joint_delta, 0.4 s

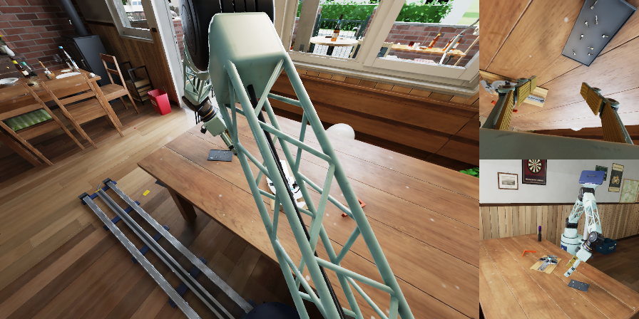R joints -58 51 80 -32 66 -58, 619 631 856, 30 -43 -85, 74 67 -7, 120. Torso joints 12. Base. Head 32 45. Camera 49 253 1444, 60 38 -71, 54 -84 0

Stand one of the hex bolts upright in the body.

R440557398465579552500 B500500500 E500500
